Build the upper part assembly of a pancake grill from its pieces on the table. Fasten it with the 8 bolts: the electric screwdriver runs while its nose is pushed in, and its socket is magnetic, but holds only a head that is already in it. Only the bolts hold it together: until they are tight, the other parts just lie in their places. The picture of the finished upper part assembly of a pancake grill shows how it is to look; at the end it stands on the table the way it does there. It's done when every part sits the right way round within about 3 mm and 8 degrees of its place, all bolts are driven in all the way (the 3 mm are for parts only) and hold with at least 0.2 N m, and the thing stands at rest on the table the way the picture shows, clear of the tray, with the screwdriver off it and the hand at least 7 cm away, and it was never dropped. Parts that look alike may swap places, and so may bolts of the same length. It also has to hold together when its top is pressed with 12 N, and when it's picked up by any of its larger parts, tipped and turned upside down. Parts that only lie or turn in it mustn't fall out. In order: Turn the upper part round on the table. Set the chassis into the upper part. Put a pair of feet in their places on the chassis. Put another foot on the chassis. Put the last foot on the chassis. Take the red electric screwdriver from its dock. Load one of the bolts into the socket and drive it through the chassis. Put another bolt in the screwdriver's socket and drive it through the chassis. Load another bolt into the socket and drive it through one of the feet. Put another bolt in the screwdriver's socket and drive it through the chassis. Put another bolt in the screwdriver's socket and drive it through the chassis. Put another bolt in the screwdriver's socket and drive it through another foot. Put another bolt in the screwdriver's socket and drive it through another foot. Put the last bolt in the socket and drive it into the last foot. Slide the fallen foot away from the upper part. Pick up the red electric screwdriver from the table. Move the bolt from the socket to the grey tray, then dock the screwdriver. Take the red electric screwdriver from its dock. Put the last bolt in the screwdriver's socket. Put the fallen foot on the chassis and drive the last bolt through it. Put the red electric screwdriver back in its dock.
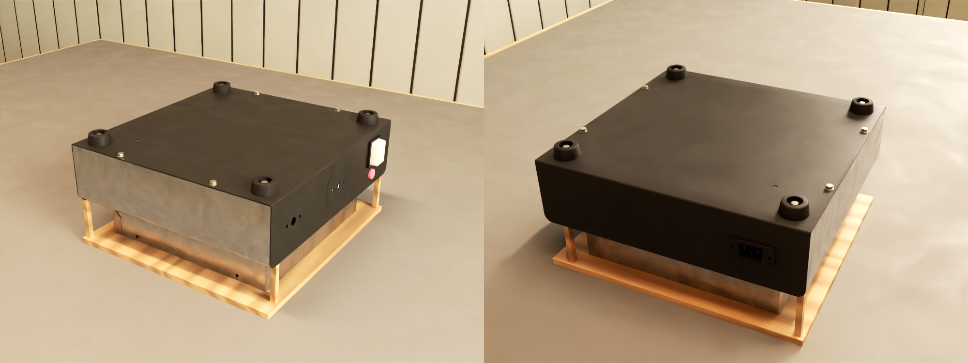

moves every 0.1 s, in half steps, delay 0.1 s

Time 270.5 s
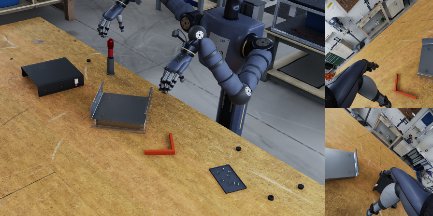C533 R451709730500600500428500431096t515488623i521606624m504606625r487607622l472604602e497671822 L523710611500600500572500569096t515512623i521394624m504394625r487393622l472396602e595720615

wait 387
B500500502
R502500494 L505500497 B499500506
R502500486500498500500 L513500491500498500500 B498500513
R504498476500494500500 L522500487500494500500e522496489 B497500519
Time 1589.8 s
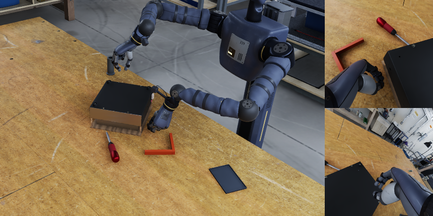C533 R468727671499600500401499484014t515532624i523561625m506561625r490540566l479539559e500686756 L504781639459573555518447583003t515462624i523448625m506442627r490460566l479461559e602731601

hold
Li501488503m501500500
Li501487503
Lm501501499
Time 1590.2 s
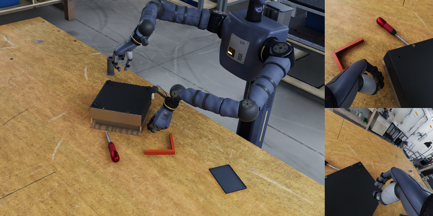C533 R468727671499600500401499484014t515532624i523561625m506561625r490540566l479539559e500686756 L504781639460573555518447583003t515462624i523448624m506442626r490460566l479461559e602731601

Li501486503
Li502485504m500502499
hold
Li502484504m500503499
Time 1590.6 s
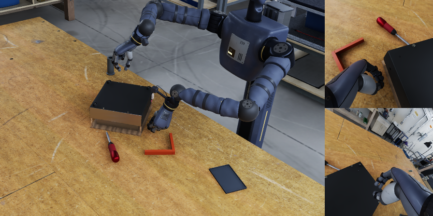C533 R468727671499600500401499484014t515532624i523561625m506561625r490540566l479539559e500686756 L504781639460573555518447583003t515462624i523447624m506442626r490460566l479461559e602731601

Li502484504
Lm500504499
Li502484504
Lm500504499
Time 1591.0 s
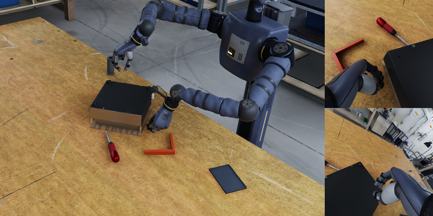C533 R468727671499600500401499484014t515532624i523561625m506561625r490540566l479539559e500686756 L504781639459573555518448583004t515462624i524445625m507442626r490460566l479461559e602730601

Li501484504m500504499
Lm499505498
hold
Li500503499
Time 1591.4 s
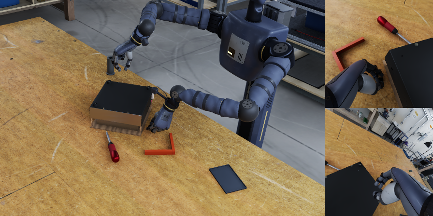C533 R468727671499600500401499484014t515532624i523561625m506561625r490540566l479539559e500686756 L505783639460574555517448583009t515463624i525431629m506447624r490460566l479461559e602731601

Li499512497m500499501
Lt499498500i499512497m500498501
Li499507498m500497501
Lt499497500i499505499m500496502
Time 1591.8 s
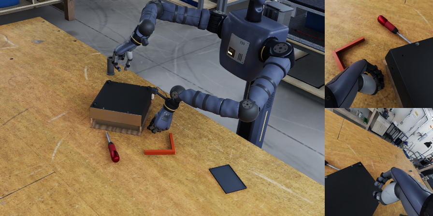C533 R468727671499600500401499484014t515532624i523561625m506561625r490540566l479539559e500686756 L505783639461574555517447583005t515464625i524440626m506448624r490460566l479461559e602731601

Lt500496499i499505499m501495502
Li499506499m501494503
Lt500495499i499506498m501494503
Lt500495499i499507498m500493503
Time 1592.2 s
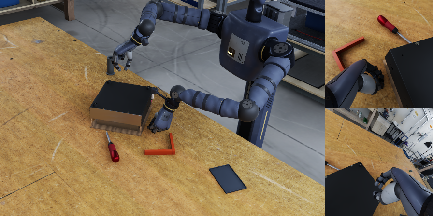C533 R468727671499600500401499484014t515532624i523561625m506561625r490540566l479539559e500686756 L505783639461574555517447583005t515464625i524441627m506448624r490460566l479461559e602731601

Li499507497m500492503
Lt501495498
L498504499t501495498i498507497m501491503
L496502499t501495498m501491504
